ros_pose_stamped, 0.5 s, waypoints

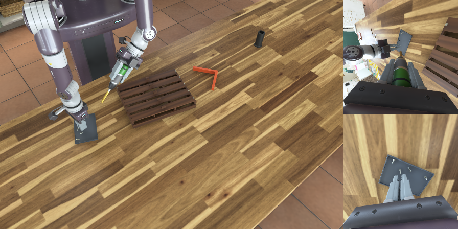R 386 -250 47, 0 0 -100, -96 -29 0, 8. L 360 -52 208, 8 -70 -71, 12 71 -70, 34. Base. Camera 1205 -315 1022, -54 34 -77, 52 85 1
right_pose: {position: {x: 0.3864, y: -0.2504, z: 0.0470}, orientation: {x: -0.802, y: 0.597, z: 0.001, w: 0.001}}
right_gripper: {position: 0.0081}
left_pose: {position: {x: 0.3597, y: -0.0515, z: 0.2076}, orientation: {x: 0.038, y: 0.923, z: -0.379, w: 0.060}}
left_gripper: {position: 0.0337}
base: {forward: 0.0000, left: 0.0000, turn_left: 0.000}

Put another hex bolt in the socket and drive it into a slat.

right_pose: {position: {x: 0.3854, y: -0.2507, z: 0.0262}, orientation: {x: -0.790, y: 0.613, z: -0.001, w: 0.001}}
right_gripper: {position: 0.0091}
left_pose: {position: {x: 0.3596, y: -0.0513, z: 0.2083}, orientation: {x: 0.038, y: 0.922, z: -0.380, w: 0.060}}
left_gripper: {position: 0.0000}
base: {forward: 0.0000, left: -0.0001, turn_left: 0.000}
